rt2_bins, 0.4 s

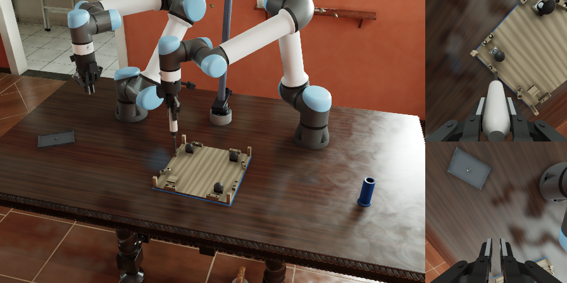R 338 -450 276, 0 0 -100, -87 50 0, 11. L 340 -111 212, 1 0 -100, 75 66 1, 29. Camera 1724 401 1075, -80 -20 -56, -25 97 1

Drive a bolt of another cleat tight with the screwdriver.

0 128 128 128 128 128 128 221 126 127 132 128 128 128 196
